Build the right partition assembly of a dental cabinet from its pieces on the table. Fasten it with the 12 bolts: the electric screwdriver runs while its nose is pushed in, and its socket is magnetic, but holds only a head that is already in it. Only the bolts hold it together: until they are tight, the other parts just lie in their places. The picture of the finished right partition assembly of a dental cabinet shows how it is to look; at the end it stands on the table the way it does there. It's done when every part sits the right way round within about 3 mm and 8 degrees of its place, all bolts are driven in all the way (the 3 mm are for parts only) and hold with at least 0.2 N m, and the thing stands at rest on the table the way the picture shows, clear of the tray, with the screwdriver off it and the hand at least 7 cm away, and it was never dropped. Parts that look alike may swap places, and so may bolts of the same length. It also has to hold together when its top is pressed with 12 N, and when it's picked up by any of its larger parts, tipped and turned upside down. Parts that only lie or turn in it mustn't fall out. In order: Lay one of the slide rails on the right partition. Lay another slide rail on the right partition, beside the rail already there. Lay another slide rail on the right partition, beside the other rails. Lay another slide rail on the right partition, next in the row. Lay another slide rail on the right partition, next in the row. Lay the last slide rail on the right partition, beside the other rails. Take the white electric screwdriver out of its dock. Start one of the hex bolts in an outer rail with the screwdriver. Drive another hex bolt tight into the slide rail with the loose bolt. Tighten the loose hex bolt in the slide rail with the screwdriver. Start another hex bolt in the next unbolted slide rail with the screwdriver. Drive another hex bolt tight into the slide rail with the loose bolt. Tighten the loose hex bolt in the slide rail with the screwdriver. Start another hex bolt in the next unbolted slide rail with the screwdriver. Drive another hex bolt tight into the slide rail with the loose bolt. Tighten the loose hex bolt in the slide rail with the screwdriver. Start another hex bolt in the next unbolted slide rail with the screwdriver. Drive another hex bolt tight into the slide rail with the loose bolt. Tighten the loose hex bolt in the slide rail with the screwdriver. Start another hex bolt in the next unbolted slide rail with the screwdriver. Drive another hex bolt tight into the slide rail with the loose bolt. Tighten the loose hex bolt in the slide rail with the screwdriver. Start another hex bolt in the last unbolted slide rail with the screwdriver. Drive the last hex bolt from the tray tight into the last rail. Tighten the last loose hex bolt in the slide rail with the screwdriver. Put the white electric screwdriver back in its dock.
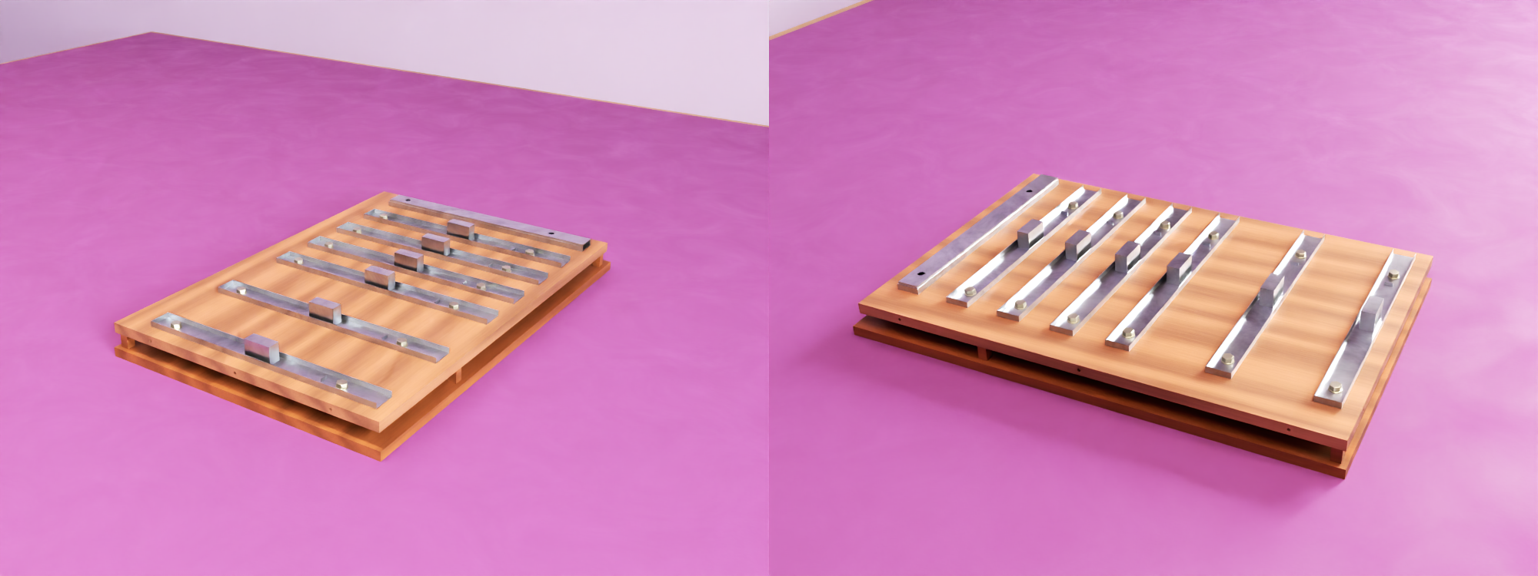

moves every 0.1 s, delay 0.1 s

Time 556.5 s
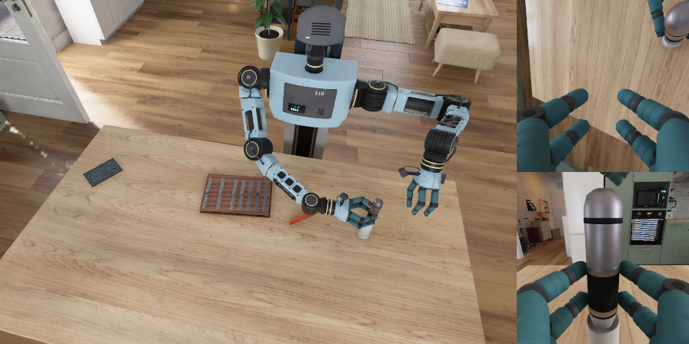C551 R604755409597499478478500403028t518478631i519523631m481522631r481478631e502743479 L628721391492589454506546588028t519522631i519478631m481478631r481522631e675694479

hold
hold
hold
hold
hold
hold
hold
hold
hold
Rt500510497i500484495m500484495r500515495
Rt500517494i500474489m500474489r500526490
Rt500522491i500468484m500468484r500532485
Rm500468484
hold
hold
hold
Rm500468484
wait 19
Rt500520492
hold
hold
hold
hold
hold
hold
hold
hold
Ri500468484
hold
hold
hold
hold
hold
Rr500531484
hold
hold
hold
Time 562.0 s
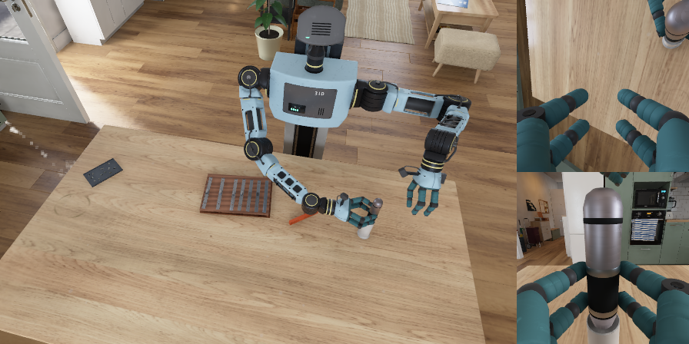C551 R604755409597499478478500403026t518479630i519522630m481521631r481479630e502743479 L628721391492589454506546588028t519522631i519478631m481478631r481522631e675694479

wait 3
Lt498497501i500502497m500501498r500499498
Lt495490503i500505490m500505491r500495491
Lt487483503i500510481m500511482r500489482
Lt486483501i500509480m500508481r500492481
Lt488486498i500503485m500504485r500497485
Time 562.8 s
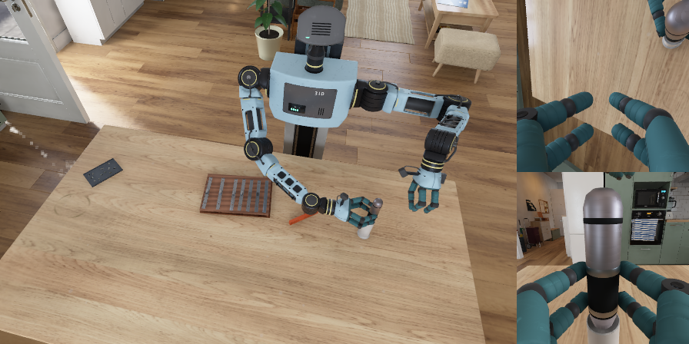C551 R604755409597499478478500403026t518479630i519522630m481521631r481479630e502743479 L628721391492589454506546588010t511511635i519485619m481485620r481515620e675694479

Lt495493498i500500492r500500492
Lt497496498i500498497m500498497r500502497
Li500500496m500500496r500500496
hold
Lm500501497r500499497
